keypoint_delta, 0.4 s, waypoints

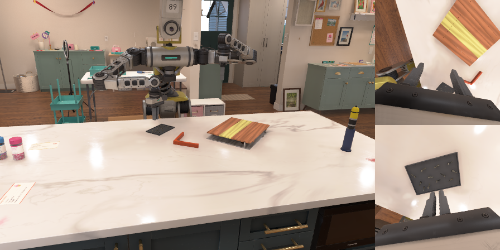R -174 490 1470, 0 100 0, -53 0 -85, 9. L 204 266 1559, 0 100 0, -14 0 -99, 66. Base. Camera 559, 1 34 94, 100 -2 0

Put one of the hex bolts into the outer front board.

R518505492513500493487500506 B500500500
